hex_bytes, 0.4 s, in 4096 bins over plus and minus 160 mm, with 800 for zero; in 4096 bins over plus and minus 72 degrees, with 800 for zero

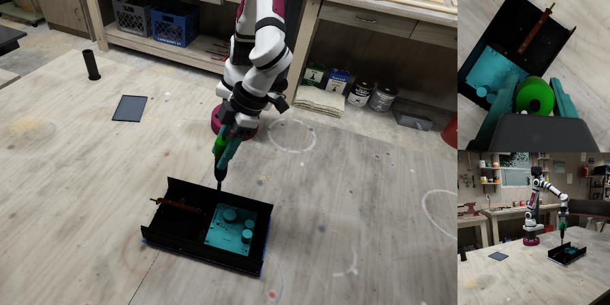R 19 457 429, -29 95 -8, -26 0 97, 37. Camera 1432, 6 72 69, 100 -8 0

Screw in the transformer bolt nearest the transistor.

9428CE6C2800800800BEE
